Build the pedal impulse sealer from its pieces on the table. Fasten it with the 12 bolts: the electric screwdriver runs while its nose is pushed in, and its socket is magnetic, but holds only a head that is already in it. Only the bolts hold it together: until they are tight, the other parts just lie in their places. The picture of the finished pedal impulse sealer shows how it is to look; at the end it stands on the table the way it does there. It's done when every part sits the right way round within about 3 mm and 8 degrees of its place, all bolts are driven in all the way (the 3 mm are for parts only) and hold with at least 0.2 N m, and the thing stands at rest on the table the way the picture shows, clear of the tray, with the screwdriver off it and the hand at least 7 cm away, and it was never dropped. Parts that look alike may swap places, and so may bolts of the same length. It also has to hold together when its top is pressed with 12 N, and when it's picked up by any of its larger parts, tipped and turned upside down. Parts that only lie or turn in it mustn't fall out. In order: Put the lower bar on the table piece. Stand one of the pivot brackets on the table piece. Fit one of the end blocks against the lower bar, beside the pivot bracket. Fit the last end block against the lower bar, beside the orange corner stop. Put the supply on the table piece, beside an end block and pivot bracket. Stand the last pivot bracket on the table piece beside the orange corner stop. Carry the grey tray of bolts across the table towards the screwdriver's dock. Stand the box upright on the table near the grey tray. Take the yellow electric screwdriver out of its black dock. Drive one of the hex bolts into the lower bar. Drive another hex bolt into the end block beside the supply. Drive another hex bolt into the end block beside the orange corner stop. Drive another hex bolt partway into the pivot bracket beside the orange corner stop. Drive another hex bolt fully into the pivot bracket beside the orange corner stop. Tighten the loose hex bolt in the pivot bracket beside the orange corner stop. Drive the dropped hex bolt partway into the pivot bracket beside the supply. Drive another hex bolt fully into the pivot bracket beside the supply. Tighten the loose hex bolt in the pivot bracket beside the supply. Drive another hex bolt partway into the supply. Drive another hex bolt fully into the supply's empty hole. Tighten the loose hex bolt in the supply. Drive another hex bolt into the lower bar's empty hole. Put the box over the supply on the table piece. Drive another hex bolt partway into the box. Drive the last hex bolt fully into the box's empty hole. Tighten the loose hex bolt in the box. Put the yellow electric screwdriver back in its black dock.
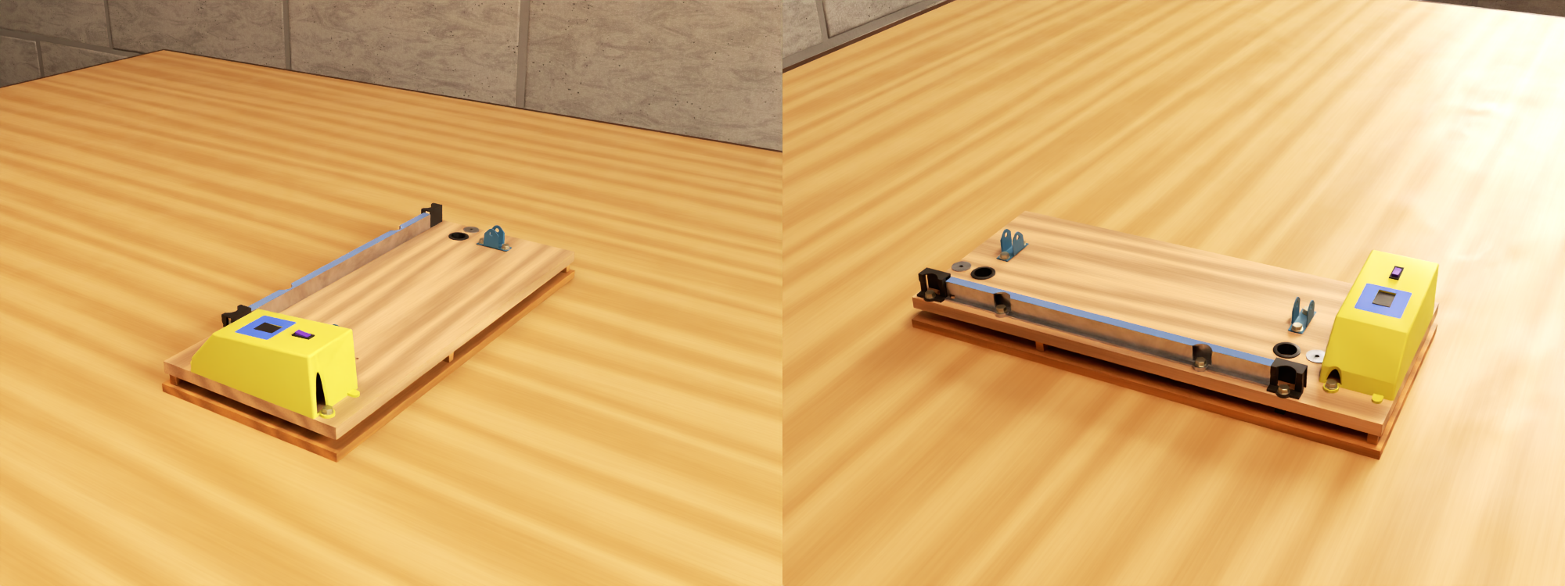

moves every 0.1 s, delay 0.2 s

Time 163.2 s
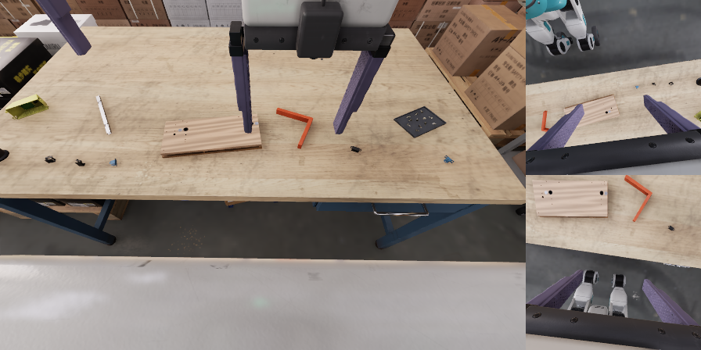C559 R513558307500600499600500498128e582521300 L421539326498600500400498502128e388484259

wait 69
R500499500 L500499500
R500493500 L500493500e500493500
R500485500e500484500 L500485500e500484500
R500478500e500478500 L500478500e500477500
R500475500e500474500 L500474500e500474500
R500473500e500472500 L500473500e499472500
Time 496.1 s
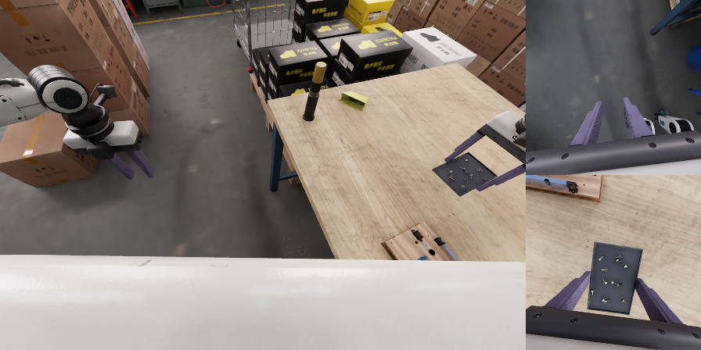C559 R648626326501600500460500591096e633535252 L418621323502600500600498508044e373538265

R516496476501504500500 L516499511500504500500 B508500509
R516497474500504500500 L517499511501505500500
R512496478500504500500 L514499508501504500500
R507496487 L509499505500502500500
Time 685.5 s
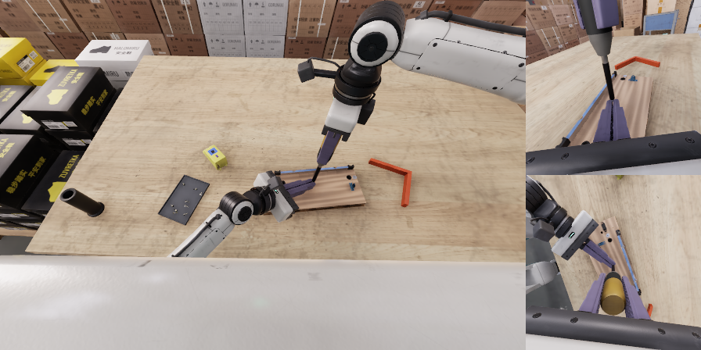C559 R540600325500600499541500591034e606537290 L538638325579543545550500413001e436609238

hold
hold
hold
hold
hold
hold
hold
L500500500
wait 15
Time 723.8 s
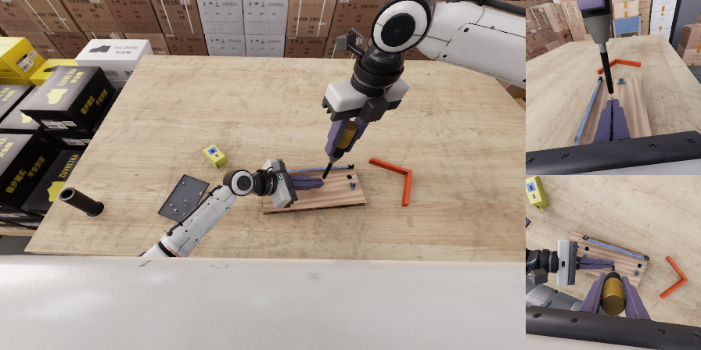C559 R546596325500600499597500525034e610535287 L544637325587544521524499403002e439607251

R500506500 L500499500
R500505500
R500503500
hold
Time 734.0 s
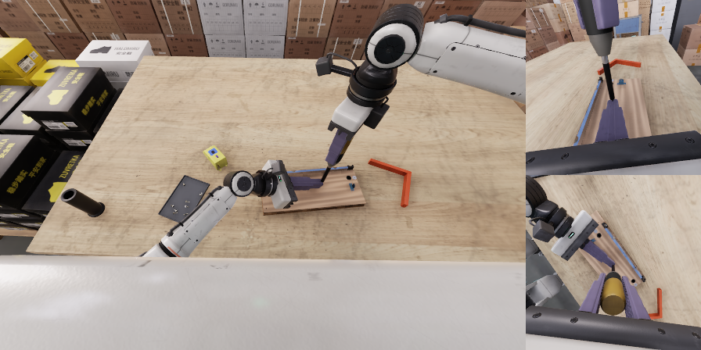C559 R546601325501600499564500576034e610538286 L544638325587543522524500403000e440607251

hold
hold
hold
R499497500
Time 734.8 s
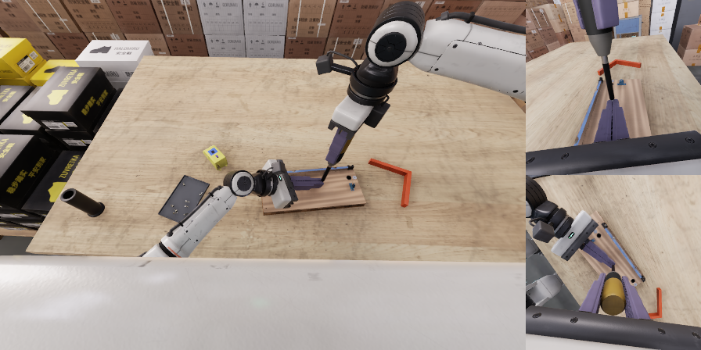C559 R546600325501600500565500576034e610535286 L544637326588543522524500403000e439607251

R500495499 L500501499500500500504
hold
R500498500
hold
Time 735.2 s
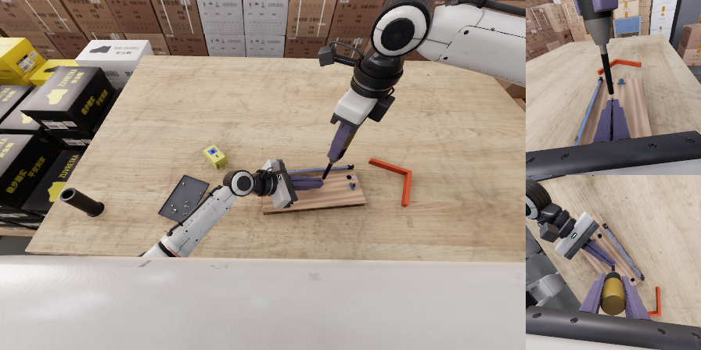C559 R546597325500600499565500576034e610534286 L544638325587543522524500403002e439607251

hold
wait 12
R500499500500502500500
R500500500500509500500
R500500500500518500500
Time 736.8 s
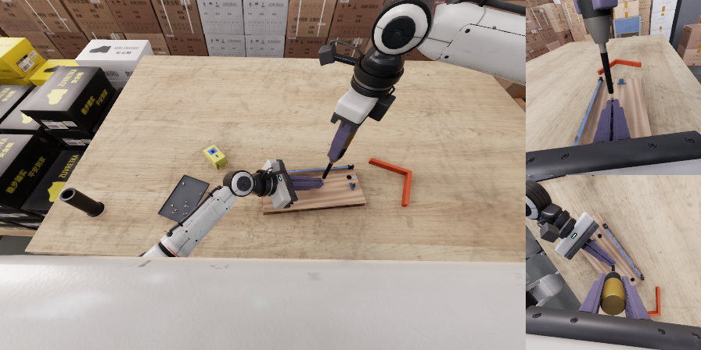C559 R546596325500600500565500576034e610533286 L544638325587543522524500403002e439607251

R500500500500528500500
R500500500500532500500
R500500500500529500500
R499500500500522500500
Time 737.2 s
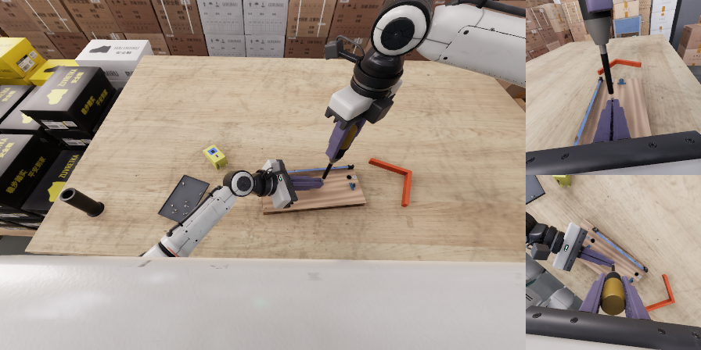C559 R546597325500600499586500551034e610534286 L544638325587543522524500403002e439607251

R499499500500512500500
hold
hold
hold
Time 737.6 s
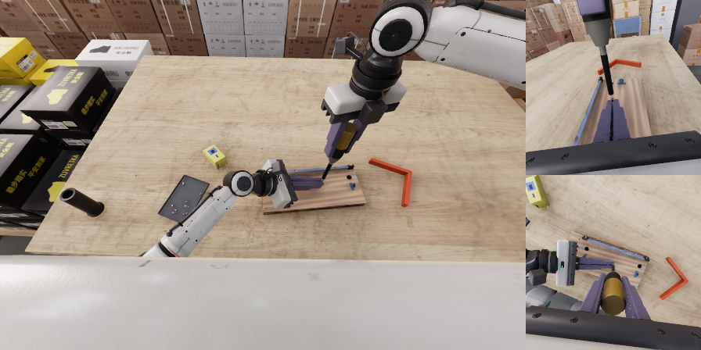C559 R546597325500600499597500526034e610535287 L544638325587543522524500403002e439607251

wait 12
R500500500
R500502499
R499504499
R499505500
R500504500
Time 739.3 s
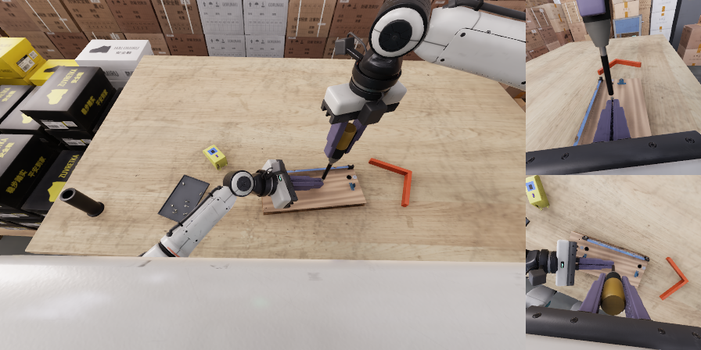C559 R546598325500600499597500526034e610535287 L544638325587543522524500403002e439607251

R500503500
R500502499
hold
hold
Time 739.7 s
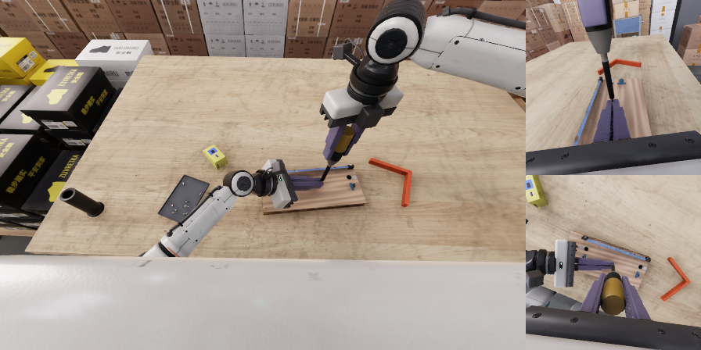C559 R546600325500600499597500526034e610536287 L544638325587543522524500403002e439607251

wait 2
R500499500500499500500
R500499500500490500500
R500499500500479500500
R500499500500474500500
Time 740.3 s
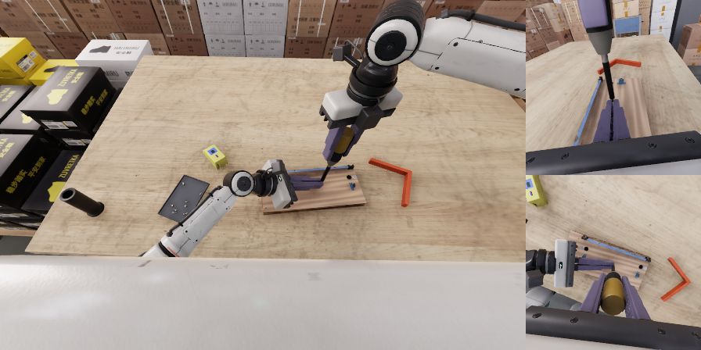C559 R546600325500600499597500526034e610536287 L544638325587544522524500403002e439607251

R500500500500474500500
R500500500500474500500
R500500500500475500500e500497500
R500499500500484500500
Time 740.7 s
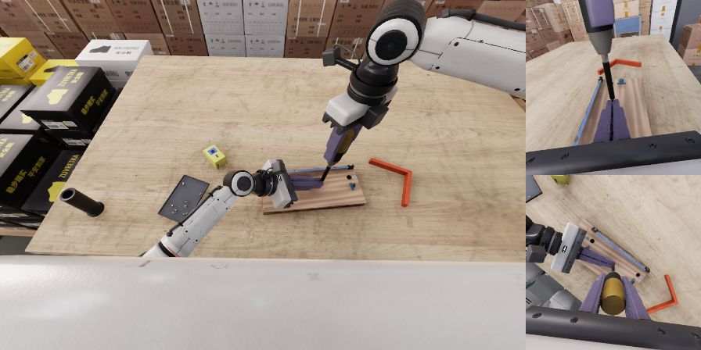C559 R546600325500600499581500559034e610536286 L544638325587544522524500403002e439607251

hold
hold
hold
hold
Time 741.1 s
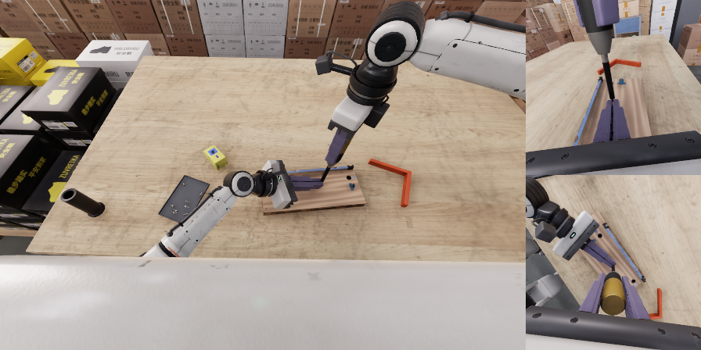C559 R546601325500600499564500577034e610536286 L544638325587544522524500403002e440607251

R500500500501495500500
R500500500501484500500
R500499500500476500500
R500499500500474500500
R500500500500474500500
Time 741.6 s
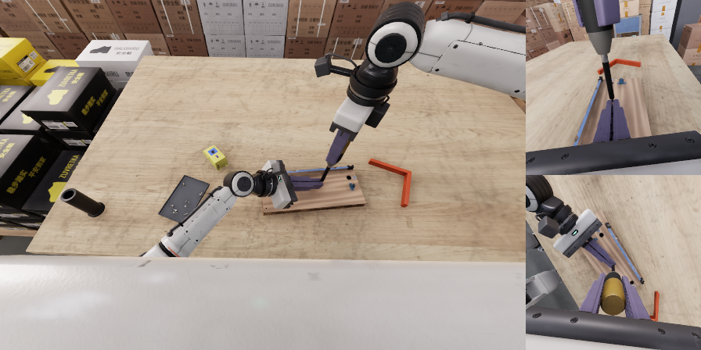C559 R546601325500600500555500584034e610536286 L544639325587544522524500403002e440607251

R500500500500474500500
R500500500500479500500
R500500500500490500500
hold
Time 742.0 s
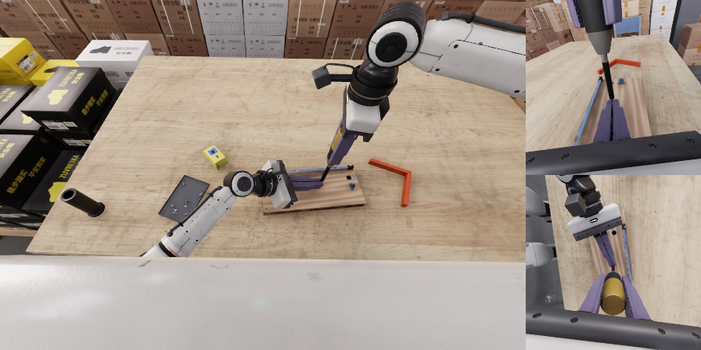C559 R546601325500600500517500598034e610537286 L544638325587544522524500403002e440607251

hold
hold
R500499500500499500500
R500499500501490500500e501496500
R500500500501479500500 Le500502501
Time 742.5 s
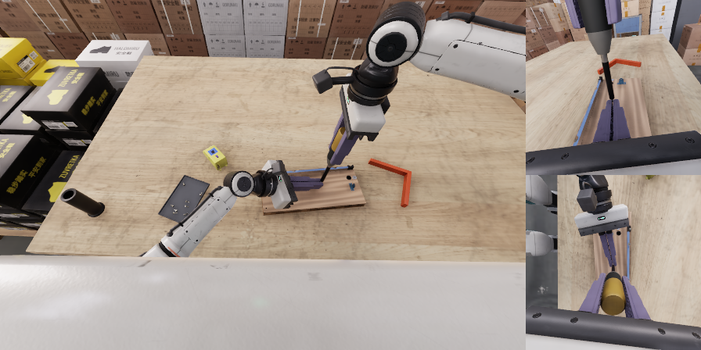C559 R546601325500600500508500600034e610537286 L544639325587544522524500403002e440607251

R500499500500474500500
R501499499500474500500
R500501499500474500500
R500500500500475500500
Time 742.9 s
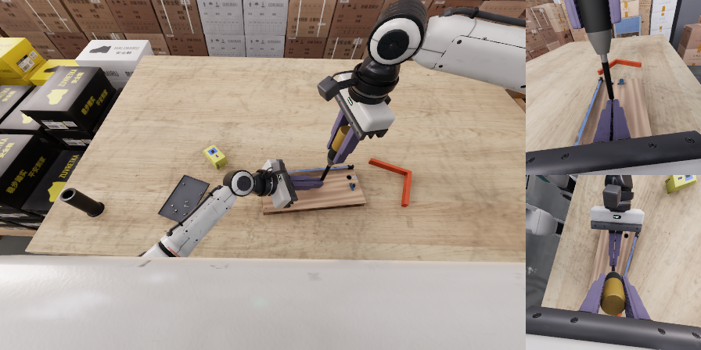C559 R546600326500600500477500597034e610534286 L544638325587544522524500403002e439607251

R500499500500484500500
L500499500500500499490
hold
hold
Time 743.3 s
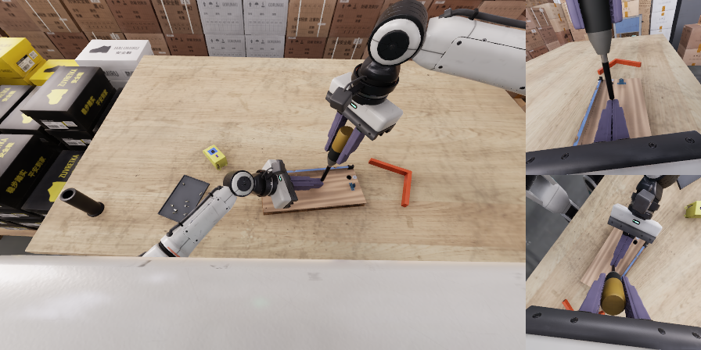C559 R546600326500600500449500586034e611535286 L544638325587543522524500403001e439607251

hold
hold
L500500500500500500504
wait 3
R500499500
R500496500
R500494500500504500500
R499493500500514500500
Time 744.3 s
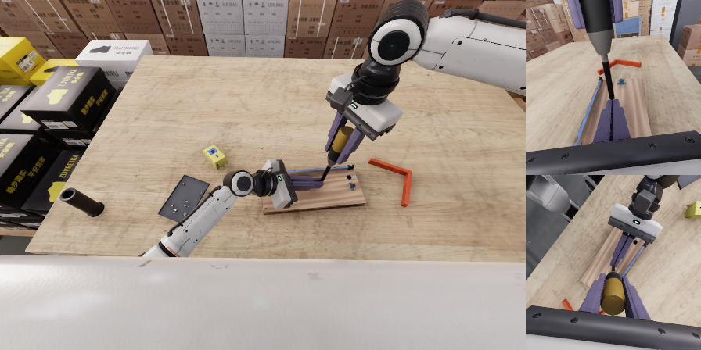C559 R546600326500600500450500587034e611535286 L544638325588543522524499403002e439607251

R499495500500525500500
R500496500500535500500
R500498500500542500500 L500500499
R500498500500544500500
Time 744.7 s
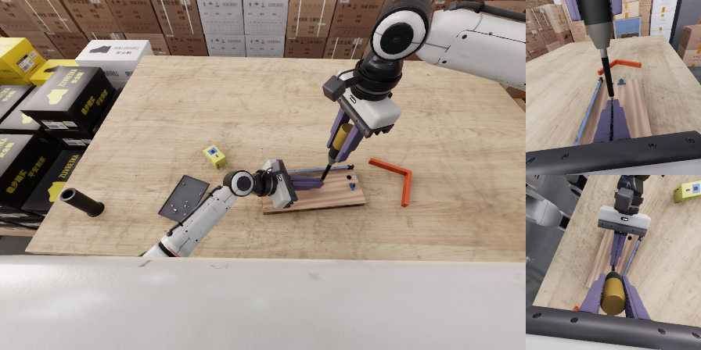C559 R546598325500600500476500597034e611534286 L544638325588543522524499403002e439607251

R500498500500545500500e498497501
R500498500499545500500 Le500500501
R499499500499545500500e499498501
R500499500500545500500 Le500504501
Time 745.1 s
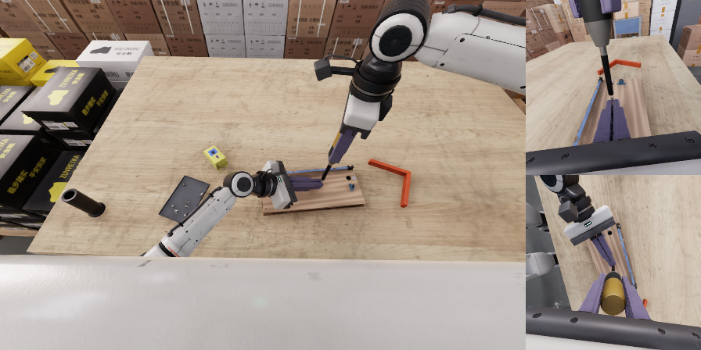C559 R546599325500600500543500590034e611536286 L544639325588543522524499403002e439607251

R499496500500543500500
R500498499500538500500e499498501
R500498501500529500500
R500499500500514500500
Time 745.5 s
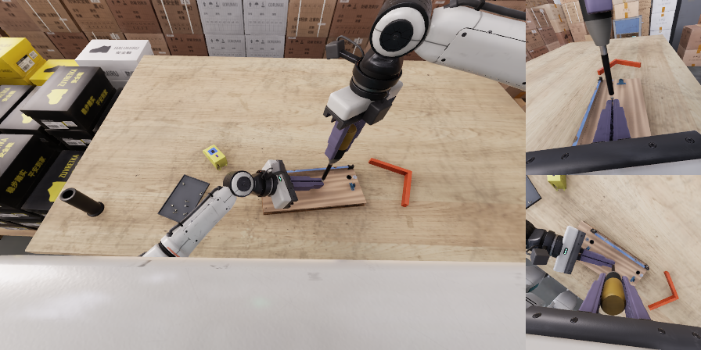C559 R546597325500600499590500544034e610535286 L544638325588543522524499403002e439607251

hold
R500499500500500500500
hold
hold
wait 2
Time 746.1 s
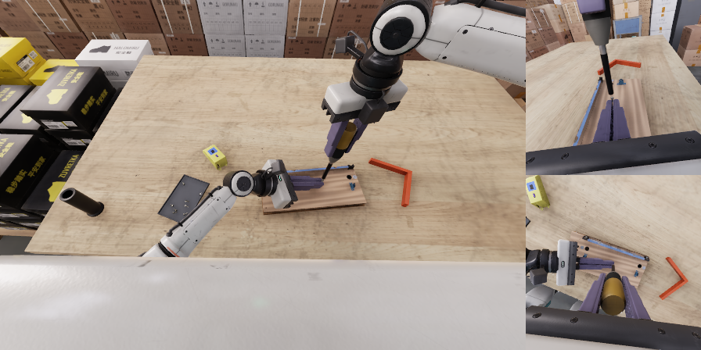C559 R546597325500600499597500526034e610534287 L544638325588543522524499403002e439607251

hold
L500500500
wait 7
R500500499
R500503499
R501505500
R501505500
R501504500
R500503500
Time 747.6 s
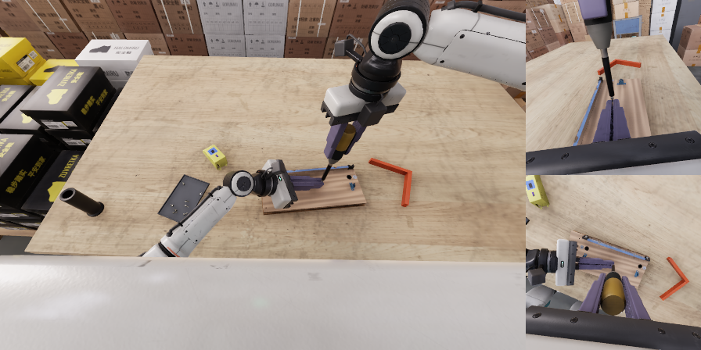C559 R546598325500600499596500526034e610535287 L544638325588543522524499403002e439607251

hold
R500500500
hold
hold
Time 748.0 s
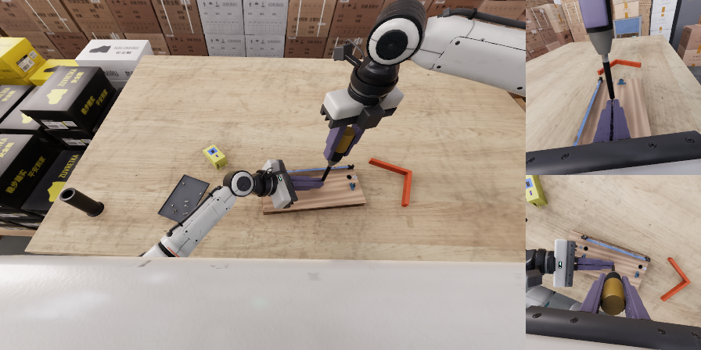C559 R546600325500600499596500526034e610535286 L544638325588543522524499403002e439607251

hold
R500499500500498500500
R500499500500489500500
R500499500500479500500
R500499499500475500500
R500500499500474500500
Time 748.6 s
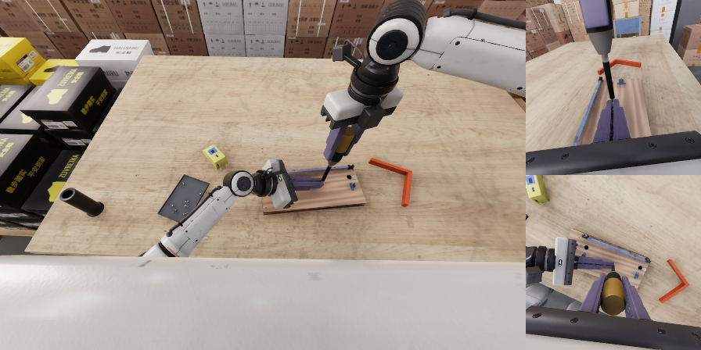C559 R546600325500600499594500533034e610535286 L544638325588543522524499403002e439607251

R500500500500474500500
R500500500500476500500e501497500
R500499500500485500500 Le500499501
R500499500500495500500
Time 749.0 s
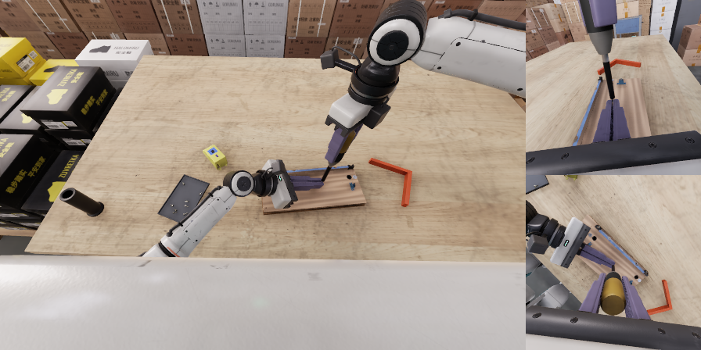C559 R546600325500600499574500567034e610536286 L544638325588543522524499403002e439607251

hold
R500501499
hold
R500499500500494500500
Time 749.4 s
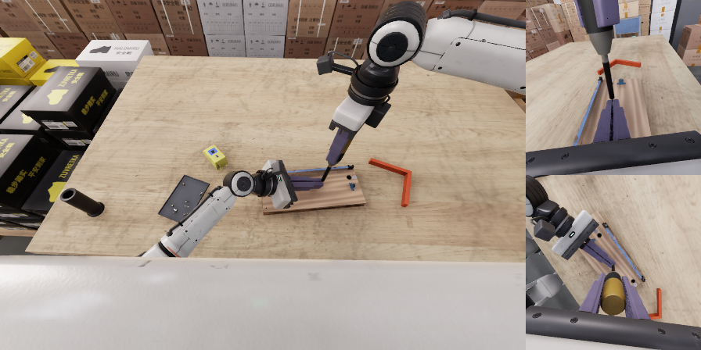C559 R546600325500600500564500577034e611534286 L544638325588543522524499403002e439607251

R500499500500483500500
R500499500500476500500
R500499500500474500500
R500499500500474500500
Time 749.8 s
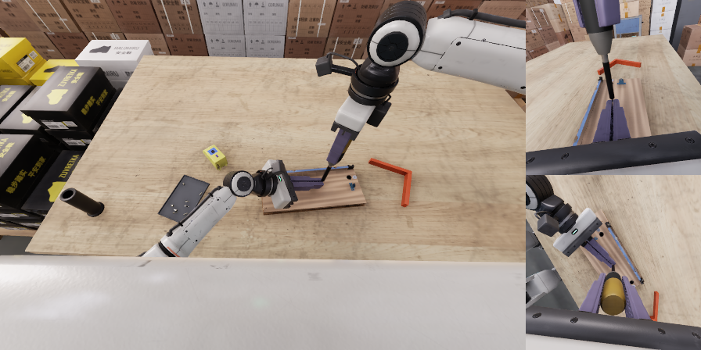C559 R546600325501600500554500584034e611534286 L544638325588543522524499403002e439607251

R500500500500474500500 L499499500500500500490
R500500500500480500500
R500500500500491500500 L500499500
hold
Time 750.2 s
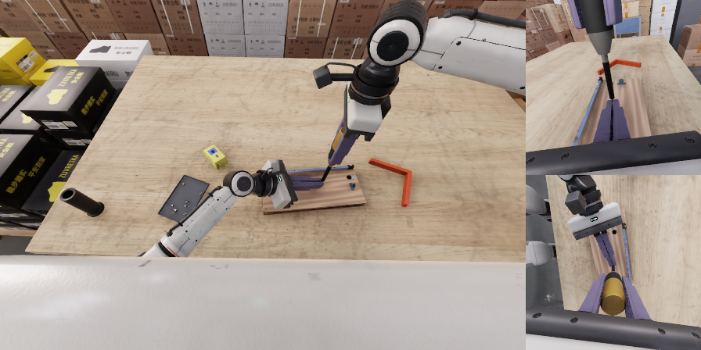C559 R546600325500600500516500599034e611535286 L544638325587543522524499403002e439607251

hold
hold
L500499500500501500504
hold
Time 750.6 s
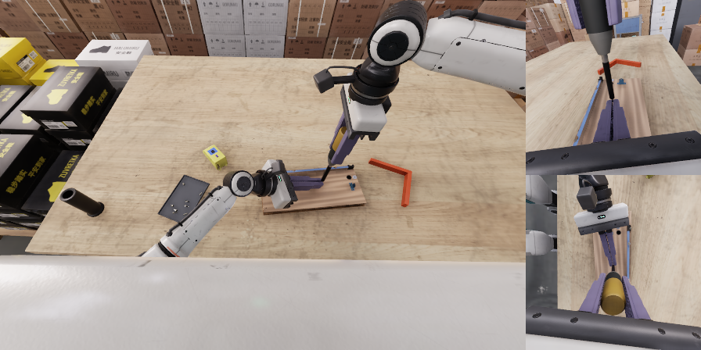C559 R547600325500600500509500600034e611535286 L544638325587543522524499403002e439607251

hold
hold
hold
R500500499500497500500
R500500499500487500500
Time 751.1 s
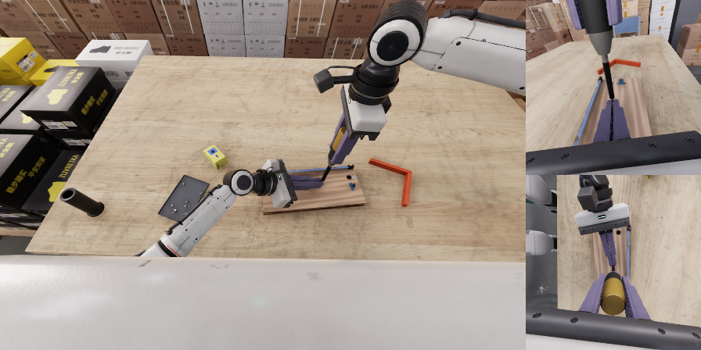C559 R547600325501600500509500600034e611535286 L544638325587544521524499403002e439606252

R500500499500478500500
R500499500500475500500
R500499500500474500500
R500500500500474500500
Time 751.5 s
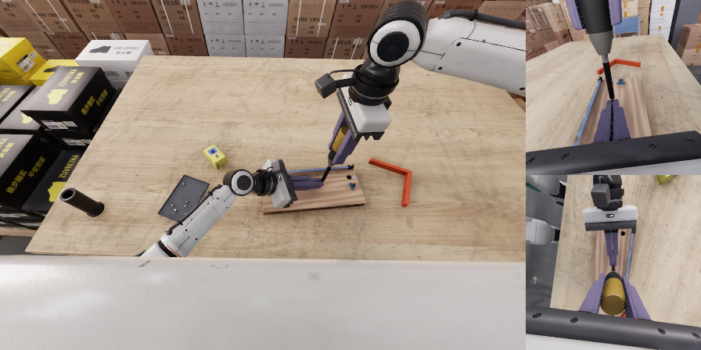C559 R547600325501600500490500599034e611535286 L544638325587544521524499403002e439606252

R500499500500476501500
R501499500499486500500 L500501499500499500490
R500499500
L500501500
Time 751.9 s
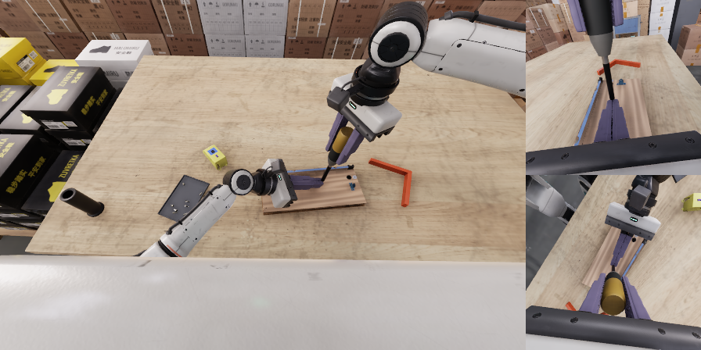C559 R547600326500600501453499588034e611535286 L544637325588543521523499403000e439606252

hold
hold
L500500500500500500504
hold
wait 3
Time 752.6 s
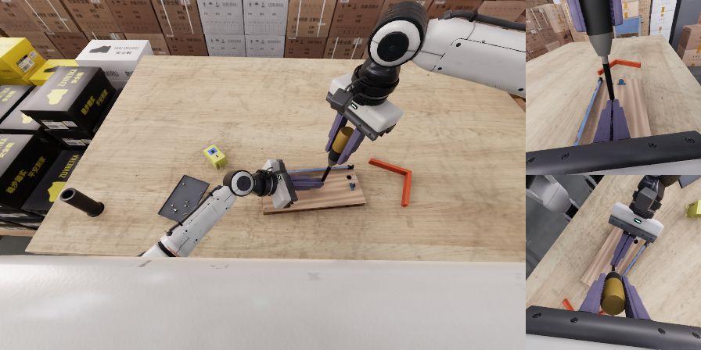C559 R547601326500600500450500586034e611536286 L544638325588543521524499403002e439606251

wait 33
L500501500500500500514
L500501500500500500508
hold
hold
hold
hold
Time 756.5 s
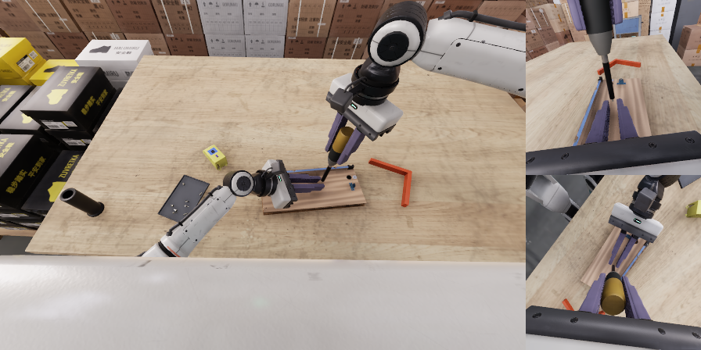C559 R547600326500600500450500586034e611536286 L544638325588543521524499403015e439607251

hold
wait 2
R500496500 L497498499
R500493500 L493497498
R500491500 L487495497501501502500
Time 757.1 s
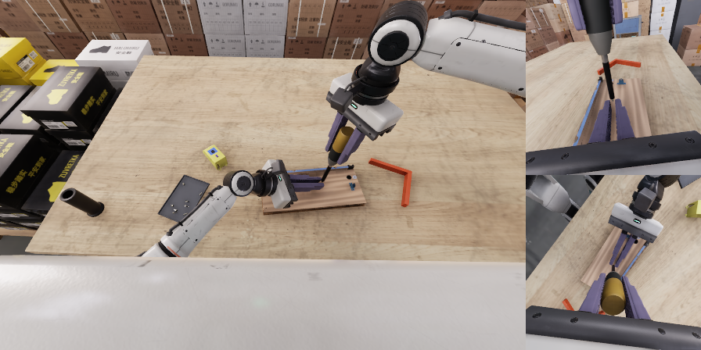C559 R547600326500600500450500586034e611535286 L544638325588543521524499403010e439606251

R501491500 L480491496502501505500
R507493500500505500500 L471488495504502511500
R515497501500511500500e510496492 L463488495506504517500
R527501503500517500500 L456490495507505520500
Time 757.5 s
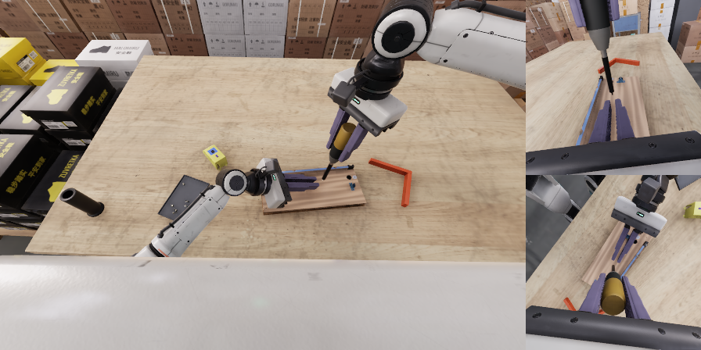C559 R547597326500600500450500586034e611534286 L539635324586546522523502403010e435607250

R537503505500522500500 L452493495507506522500
R540505505500524500500 L449497495506507522500
R538506504500524499500 L448500496505507521500
R528509503500518499500 L447502495504507519500e469484511
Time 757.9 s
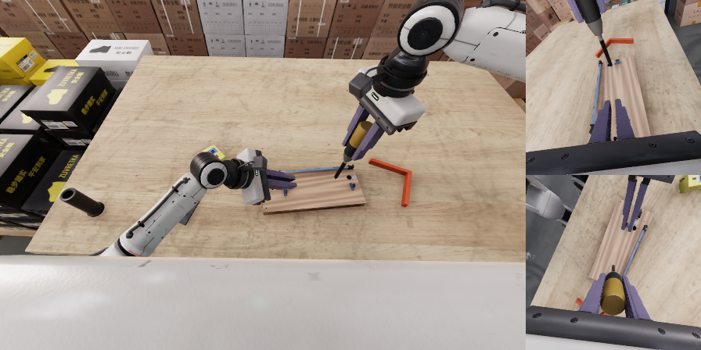C559 R558598327500600500473500596034e617534280 L520630322571567522514518403010e422604253

R516512502500511499500 L447503495503507518500
R507511501500506499500 L446503495503508518500
R502507500 L446502495502508518500
R500503500 L446501495502507518500
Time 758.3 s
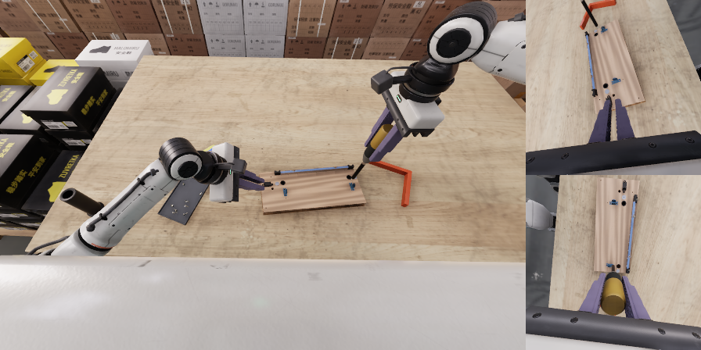C559 R571602328501600500501500600034e622536274 L497630320551583522497527404010e409597257

L446501494502508518500
L446502494501508518500
L446502495500508519500e477479503
L447503495499509520500
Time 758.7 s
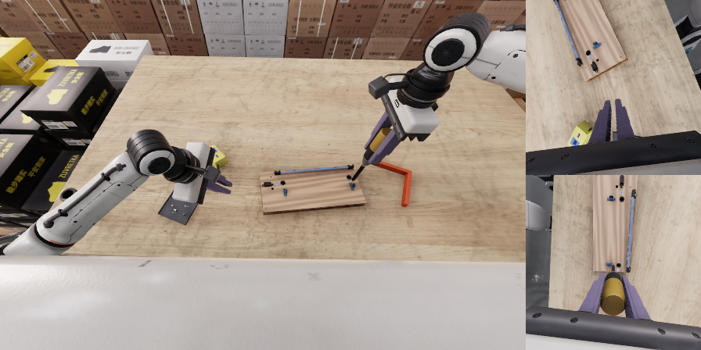C559 R571604328501600500502500600034e623537274 L473631318529593521479527406010e397590257

L448506494499510520500
L448510494498510521500
L450514495497510522500
L459517496497509519500
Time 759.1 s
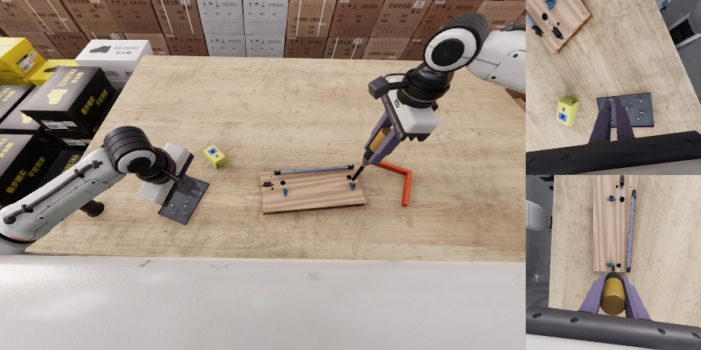C559 R571604328501600500502500600034e622537274 L449632315503598518459518411010e388581257

L470518497498507515500
L483515498499504510500
L493510499499502505500
L498505499
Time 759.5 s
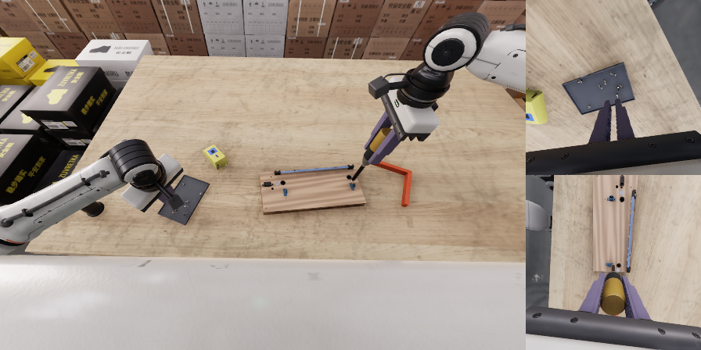C559 R571604328501600500502500600034e623537274 L431639314478596516444501417010e385578257

hold
L500500500
hold
hold
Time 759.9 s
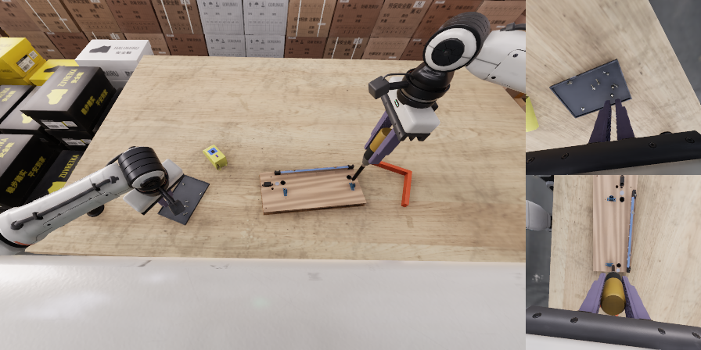C559 R571604328501600500502500600034e622537274 L429642313474595516443498418010e386579257

hold
hold
hold
hold
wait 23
